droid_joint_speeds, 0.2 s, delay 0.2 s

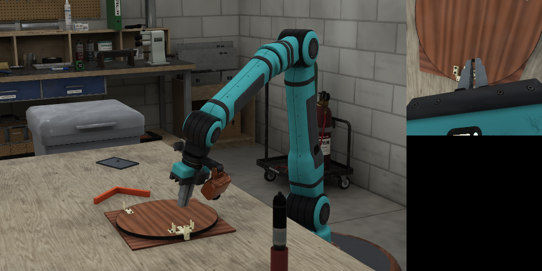R joints -29 4 109 -18 66 -76, 635 248 82, 17 -23 -96, -92 -40 -7, 6. Camera 1220 1724 644, -39 -89 -23, -91 41 -2

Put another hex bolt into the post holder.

[-0.17, 0.09, 0.02, -0.13, -0.16, -0.42, 0.97]
